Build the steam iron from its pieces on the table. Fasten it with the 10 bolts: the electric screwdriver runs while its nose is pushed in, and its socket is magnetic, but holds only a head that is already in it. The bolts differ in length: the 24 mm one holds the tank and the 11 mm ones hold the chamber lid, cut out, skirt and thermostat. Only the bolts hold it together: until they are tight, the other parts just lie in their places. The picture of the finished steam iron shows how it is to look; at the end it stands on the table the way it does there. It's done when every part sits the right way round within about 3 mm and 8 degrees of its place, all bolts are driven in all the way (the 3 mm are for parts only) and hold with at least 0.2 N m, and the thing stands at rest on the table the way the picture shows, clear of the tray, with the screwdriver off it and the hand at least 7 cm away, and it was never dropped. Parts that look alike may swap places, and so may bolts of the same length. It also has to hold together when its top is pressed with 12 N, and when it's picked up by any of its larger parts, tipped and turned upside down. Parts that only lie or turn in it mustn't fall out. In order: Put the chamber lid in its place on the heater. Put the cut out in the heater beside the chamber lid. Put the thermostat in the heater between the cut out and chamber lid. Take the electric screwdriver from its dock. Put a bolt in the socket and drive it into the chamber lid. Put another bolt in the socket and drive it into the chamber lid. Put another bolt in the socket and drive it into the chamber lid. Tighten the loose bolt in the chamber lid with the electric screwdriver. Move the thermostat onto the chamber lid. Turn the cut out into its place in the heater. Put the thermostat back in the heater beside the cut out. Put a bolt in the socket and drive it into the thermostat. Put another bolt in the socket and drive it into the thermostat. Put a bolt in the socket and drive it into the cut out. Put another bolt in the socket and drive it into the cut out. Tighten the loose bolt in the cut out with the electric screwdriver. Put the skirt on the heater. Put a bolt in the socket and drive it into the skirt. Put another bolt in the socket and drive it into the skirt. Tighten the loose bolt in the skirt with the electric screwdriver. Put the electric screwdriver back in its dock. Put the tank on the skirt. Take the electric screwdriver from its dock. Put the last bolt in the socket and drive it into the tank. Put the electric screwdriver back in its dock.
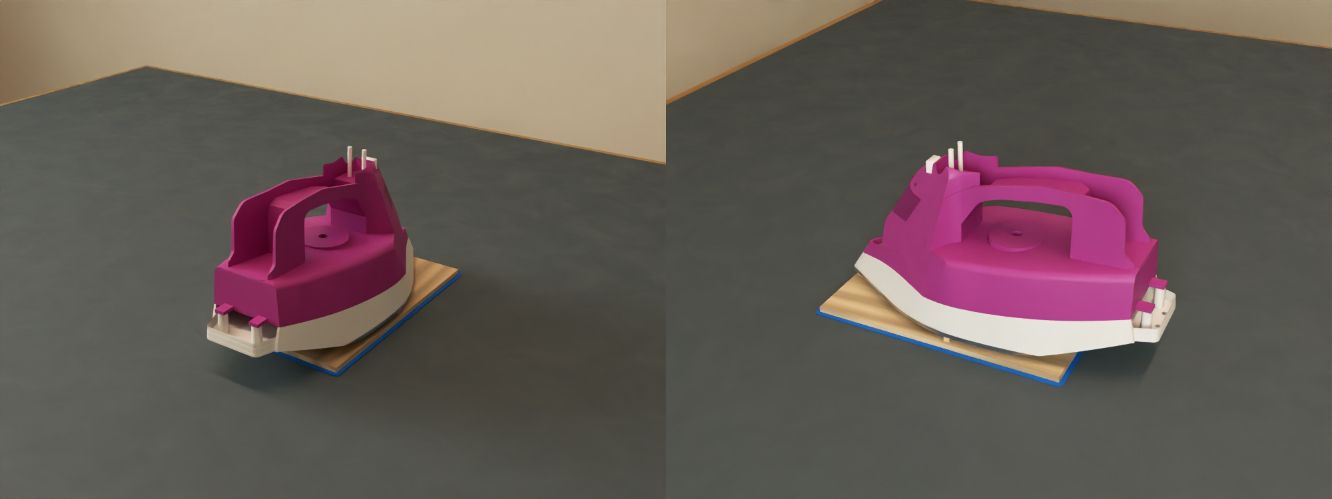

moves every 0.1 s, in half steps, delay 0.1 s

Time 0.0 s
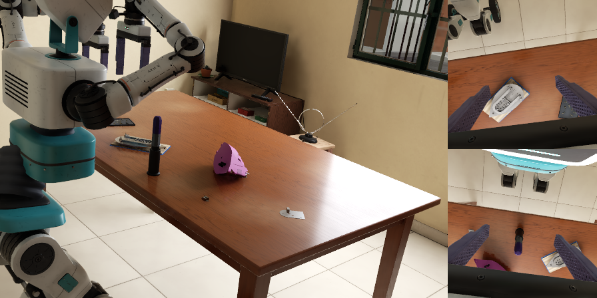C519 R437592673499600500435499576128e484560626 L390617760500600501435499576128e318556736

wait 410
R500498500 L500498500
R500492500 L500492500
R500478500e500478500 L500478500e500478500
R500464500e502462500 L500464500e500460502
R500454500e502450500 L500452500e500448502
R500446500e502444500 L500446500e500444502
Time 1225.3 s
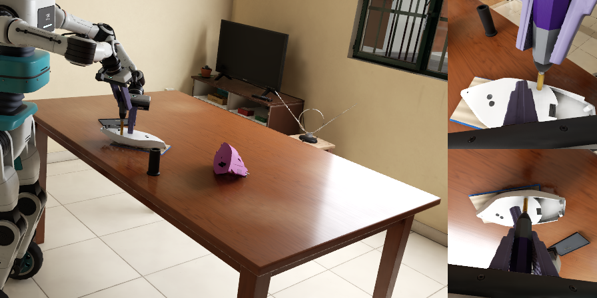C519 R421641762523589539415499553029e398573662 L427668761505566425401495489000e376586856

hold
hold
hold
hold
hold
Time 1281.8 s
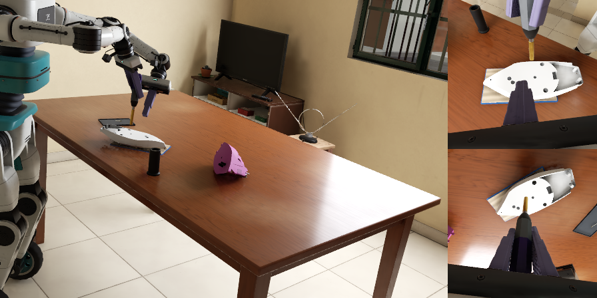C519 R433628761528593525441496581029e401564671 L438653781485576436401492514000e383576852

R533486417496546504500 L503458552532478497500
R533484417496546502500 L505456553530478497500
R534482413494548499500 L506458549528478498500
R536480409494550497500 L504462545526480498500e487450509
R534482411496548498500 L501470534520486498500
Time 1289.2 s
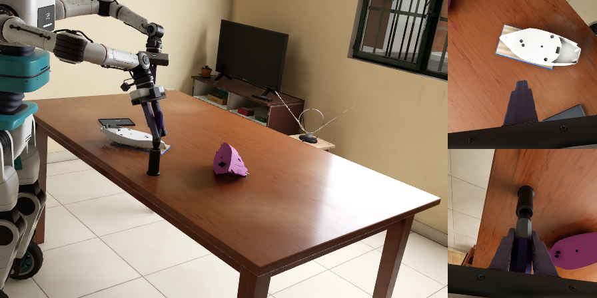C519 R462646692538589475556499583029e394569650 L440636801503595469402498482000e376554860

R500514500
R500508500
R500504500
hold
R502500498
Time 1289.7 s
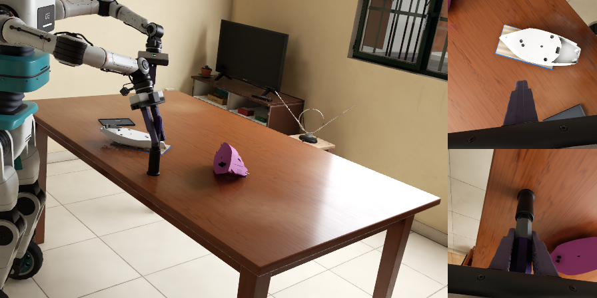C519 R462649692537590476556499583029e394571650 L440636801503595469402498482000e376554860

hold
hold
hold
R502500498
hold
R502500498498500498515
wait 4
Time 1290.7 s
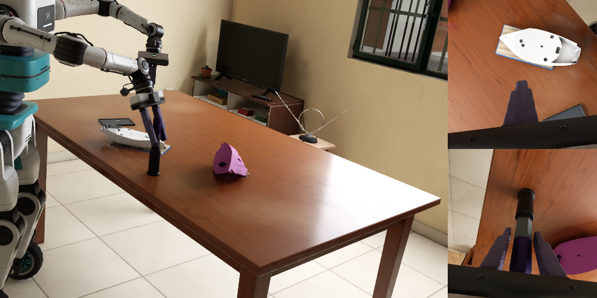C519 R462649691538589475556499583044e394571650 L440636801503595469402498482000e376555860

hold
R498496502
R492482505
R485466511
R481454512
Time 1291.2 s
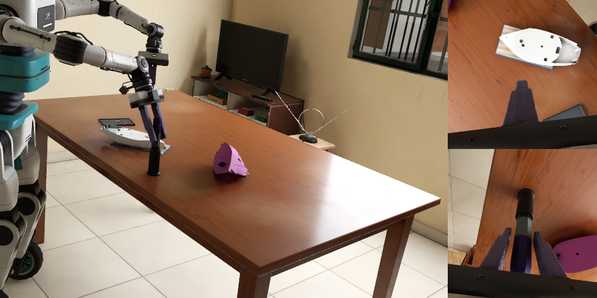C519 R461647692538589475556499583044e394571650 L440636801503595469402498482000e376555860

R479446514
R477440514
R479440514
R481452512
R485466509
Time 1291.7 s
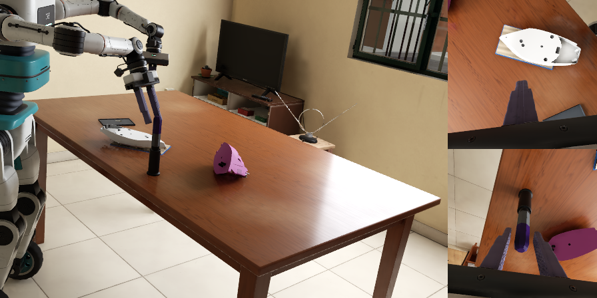C519 R455632696538589475556499583044e394564648 L440636801503595469402498482000e376555860

R492482503
hold
hold
hold
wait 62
R500496502502502502500
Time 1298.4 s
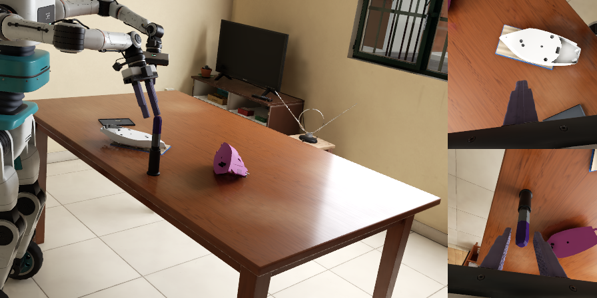C519 R454628697538589475556499583044e394561648 L440636801503595469402498482000e376555860

R495492508506502505500
R493480509507502507500
R494466505508502505500
R498458502504502502500
R502458500498500500500
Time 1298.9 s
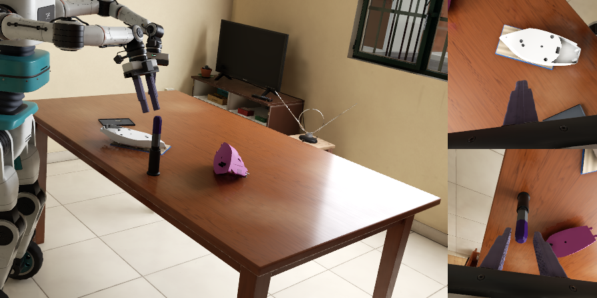C519 R452623698534592479558497582044e393560648 L440636801503595469402498482000e376555860

R504466496494498497500
R507474493494494497500
R507486493496494498500
R504494496
R502500500500498500500
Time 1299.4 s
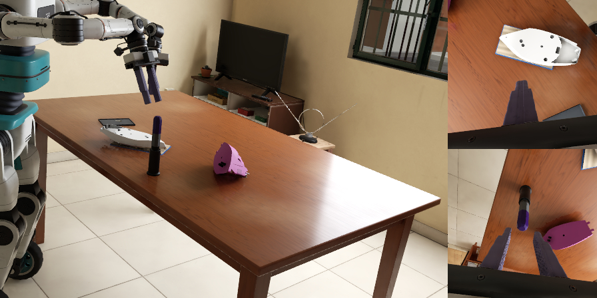C519 R454616697537590477555499584044e393556648 L440636801503595469402498482000e376555860

R500500500
hold
hold
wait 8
R500500498 L500500498 B499500496
R497500490500502500500 L503500490500502500500 B497500488
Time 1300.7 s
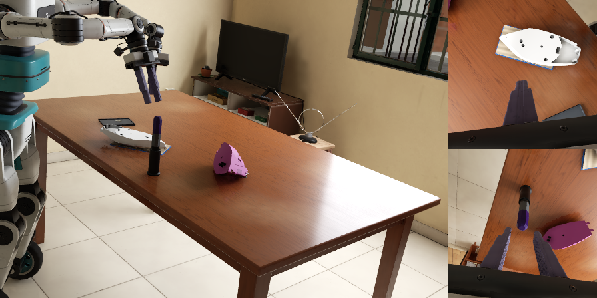C519 R454616697537590477554499584044e393556647 L440636801503595469402498482000e376555860

R492500475500506500500 L508500475500506500500 B494500477
R485500461500508500500 L513500463500508500500 B492500467
R482500456500508500500 L514500459500508500500 B490500458
R482500458500508500500 L512500459500508500500 B488501449
R481500460500508500500 L509498461500508500500 B485501441
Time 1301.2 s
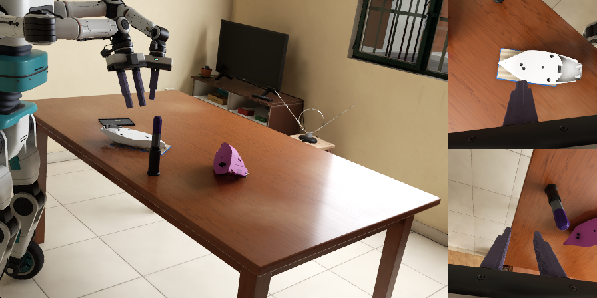C519 R440616673532590471568499573044e376556635 L444636777497595469400497500000e388555848

R479498464500508500500 L507498462500508498500 B483501435
R479498470500508500500 L503500466500506498500 B483501429
R480500476500506500500 L502500472500504500500 B482501425
R483502483500504502500 L502500478500504500500 B481501422
R487500487500504502500 L499500484500504498500 B480502421
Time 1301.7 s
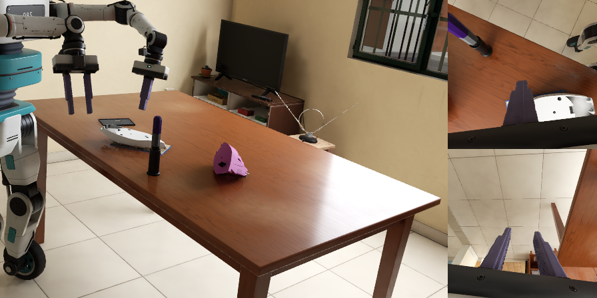C519 R401616636521590463588499547044e331556618 L439636733487595471405497532000e406556818

R491498493 L497498490 B481502421
B481501422
B482501424
R506500503 L502500504 B482501428
R513500507500498500500 L505500512500498500500 B484501434
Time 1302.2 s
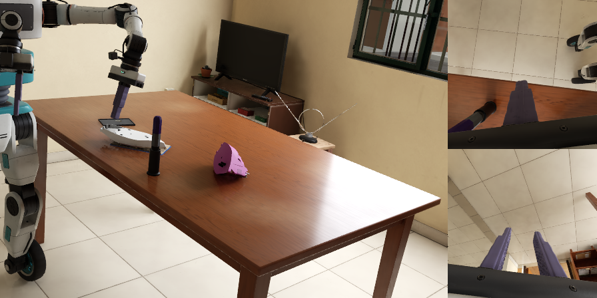C519 R353616615508590458598499518044e281556619 L419636696480595477420498559000e413556786

R521500512500496500500 L510500521500496500500 B485501441
R527500510498494500500 L514500525500494500500e502492526 B487501448
R531500513498494500500 L516500527498494500500 B489501456
R533500513500494500500 L518500530498492500500 B492500465
R539500511500492500500 L519502532500492502500 B494500475
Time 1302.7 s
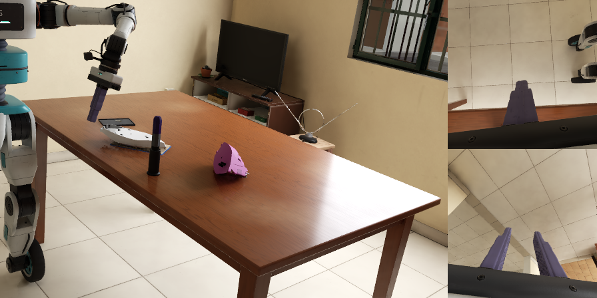C519 R326616612502590457600499502044e253557630 L404636682477595480430498571000e413555769

R543500512500492500500 L521502536502492502500 B497500485
R547500514500492500500 L525500538500492500500
R545500516500492500500 L523500536500492500500
R533500513500492500500 L516502527500494500500
R516500505 L507500515500496500500
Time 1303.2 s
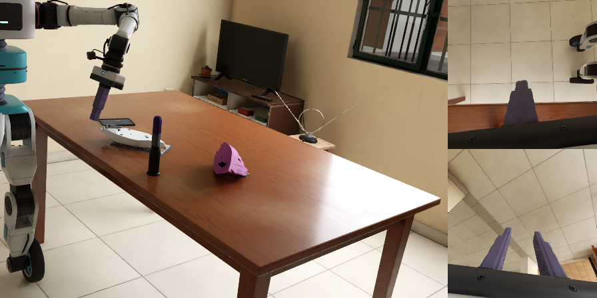C519 R332616615503590457600499506044e255556633 L407636688477595479427498568000e415555774

R506500501 L501498506
R502500500 L502500502
hold
hold
hold
hold
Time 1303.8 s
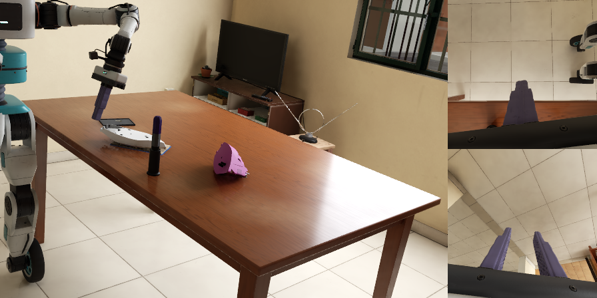C519 R333616615504590457600499507044e257556634 L407636689477595478426498567000e415555777

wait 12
B502500500
B508500500
B517500500
B526500501
B534500501
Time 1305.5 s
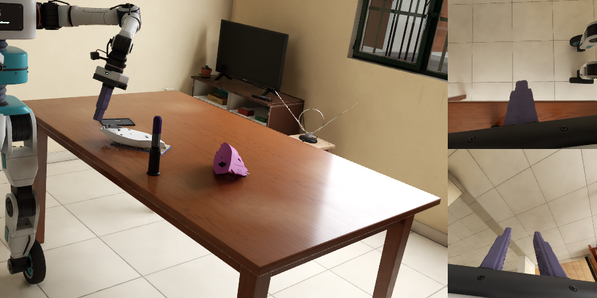C519 R336616612504590457600499507044e259556631 L410636685478595478426498567000e417555774

R502500500 L502500500 B541500500
R500502500 L500500500 B548500500
R502502498 L500502498 B554500501
R504502498 L502502498 B559500501
L502500500 B564500501
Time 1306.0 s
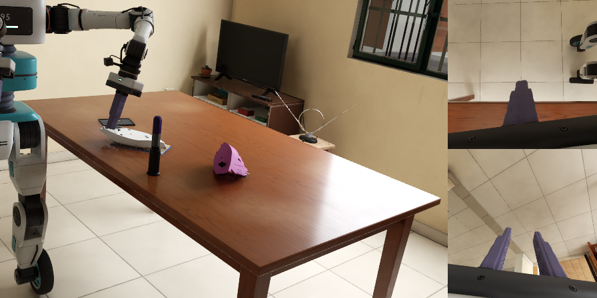C519 R352616592504590457600499508044e274556612 L426636666478595478426498567000e432555756

B567500501
B568500501
B569500501
B569500501
B568500501
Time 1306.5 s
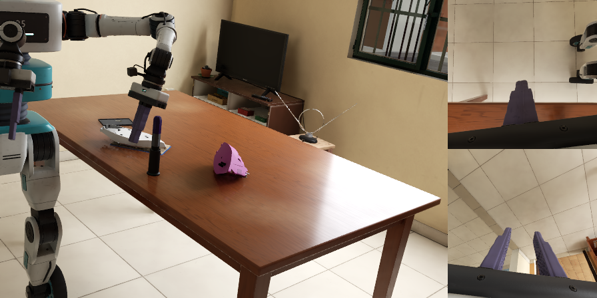C519 R376616563504590457600499508044e297556584 L449636637478595478426498567000e454555728

B565500501
B562500501
L500500502 B557500501
B551500501
B545500501
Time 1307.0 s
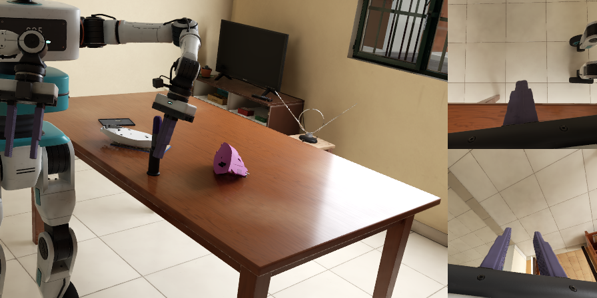C519 R397616536504590457600499508044e319556556 L471636610478595478426498567000e476555700

R498498502 B538500500
R496500500 L498500498 B530500500
B522500500
B513500501
hold
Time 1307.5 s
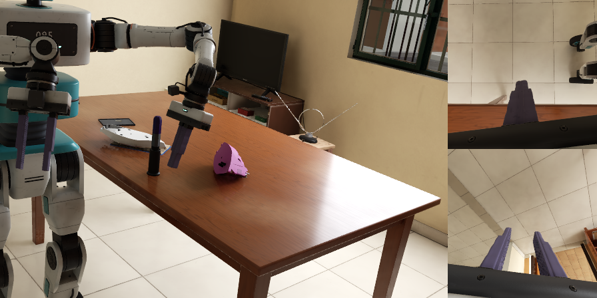C519 R408616522504590457600499509044e331556541 L481636597478595478426498567000e488555685

R502496504 L501498506 B500500503
R508496505500498500500 L503496510500498500500 B500500508
R516498505500496500500 L507498513500496500500 B502500513
R521502508500496500500 L511502517500496500500 B502500519
R523500510500496500500 L510502519500496500500 B503501524
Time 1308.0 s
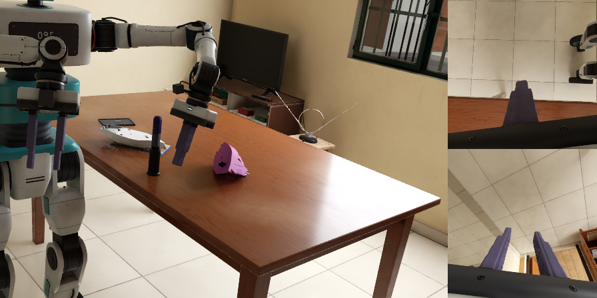C519 R415616524507590458599499513044e336556539 L485636602479595477422498563000e488555689

R523498512500496500500 L508500523500496500500 B503501529
R523500512500496500500 L508500521500496500500 B503500534
R521502510500496500500 L508500521500494500500 B503500539
R519500512500494500500 L506498521 B504500544
R519500512500494500500 L506500523500496500500 B505500549
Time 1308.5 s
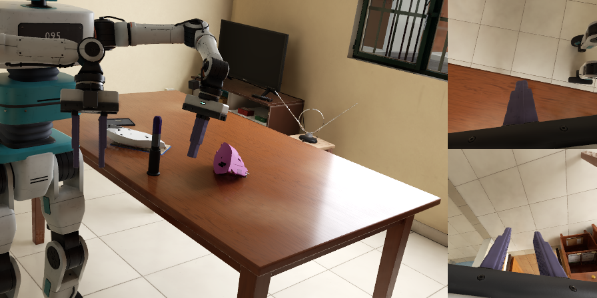C519 R439616535513590459596499529044e357556539 L494636624483595474413498549000e485555709

R519500514 L504502520500496500500 B505500553
R517500514500496498500 L502500518500496500500 B505500557
R515498513498496498500 L502500518500496502500 B505500560
R513500513498496500500 L502500520500496502500 B505500564
R513500513500496500500 L500500518500496500500 B506501568
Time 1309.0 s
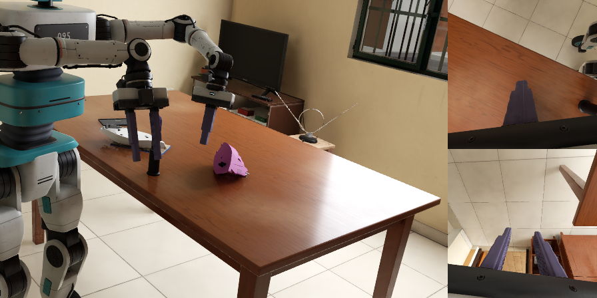C519 R470616558524590464585499553044e387556542 L502636657490595470403498525000e472556738

R513500515500496500500 L500500518 B506501571
R511500515500496500500 L499500516500498500500 B507500574
R507500513 L497500514502496500500 B507500577
R505500508500498498500 L497500510 B507501579
R505500510 L497500510500498500500 B507501581
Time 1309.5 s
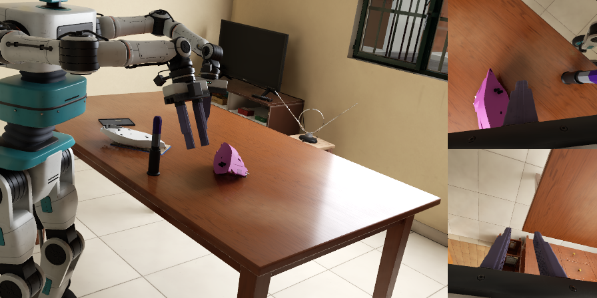C519 R499616595533590473565499576044e424556556 L499636700500595469400498494000e447557767

R503500512500498500500 L497500510 B507500582
R503498508500498500500 L497500508500498500500 B507500584
R502498504500498500500 L495500506 B507501585
R501500506 L495500506 B508501585
R499500506 B508501585
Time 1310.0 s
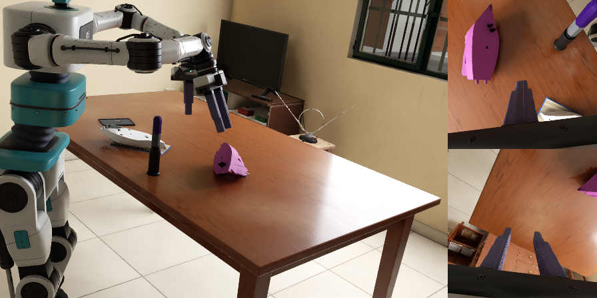C519 R516616643540590485536499593044e457556582 L482636742510595470408498462000e410557789

R500500502 B507500586
B507500586
B507501585
B508501583
R500500498 L502500498 B507500582
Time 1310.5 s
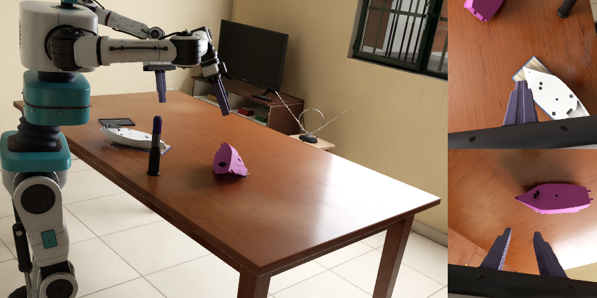C519 R517616693543590499504499600044e481556616 L452636775519595475425498434000e370557797

R503500494 L504500496 B507500581
R503500492 L506500497 B507501579
R503500492 L506500497500502500500 B507501576
R505500490500502500500 L508500497 B506500573
R507500489 L510498495500502500500 B506500571
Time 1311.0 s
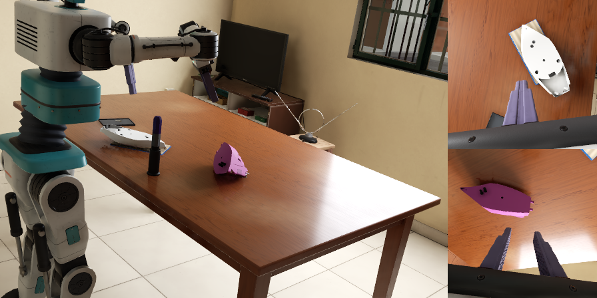C519 R505616736541590511474499597044e493556652 L419636796526595482447498415000e333557792

R507500489502504500500 L512498495500502500500 B506500568
R507500489 L512500499500504500500 B506501564
R509500489500502500500 L514502499 B505501560
R511498487500504500500 L514500497500504500500 B505500556
R511500485500504500500 L516500495 B505500552
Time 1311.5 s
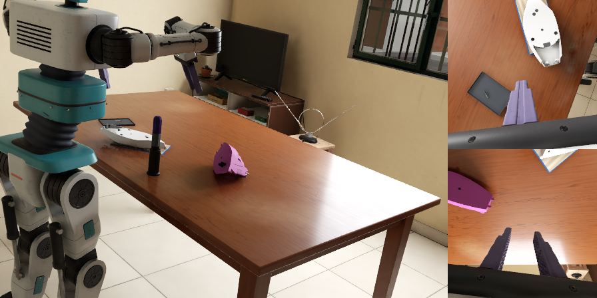C519 R487616765538590521454499589044e495556682 L391636805529595488467498406000e307557781

R513500485500504500500 L518500498500504502500 B504500548
R515500485 L518500500 B503500544
R515500485500504500500 L518500500500504500500 B503500539
R515500485500504500500 L522500500e519492508 B503500534
R517500485500504500500 L524500502500504500500 B503500528
